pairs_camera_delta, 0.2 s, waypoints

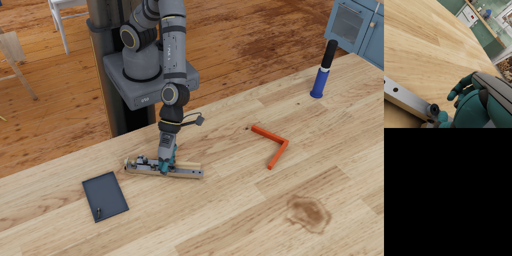R -69 117 1031, 0 72 70, -32 66 -68, 12, tips 14 22 90, 14 57 91, 5 37 62. Base. Camera 846, 1 -72 -70

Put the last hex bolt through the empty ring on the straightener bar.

position x=-45 y=+12 z=-27 rotation rx=-2.0 ry=+11.4 rz=+8.9 grip=-4 thumb thumb_x=+0 thumb_y=+3 thumb_z=-1 index index_x=+0 index_y=-2 index_z=-1 middle middle_x=+0 middle_y=+0 middle_z=-2
